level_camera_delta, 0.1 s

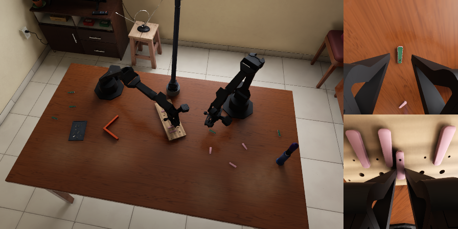R 12 1364 839, 20 98 8, -36 0 93, 12. L 238 1320 798, -1 100 0, 58 1 82, 34. Camera 1395, -1 83 55, 100 1 0

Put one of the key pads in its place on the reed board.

R501495499500500500490 L500500500500500500500
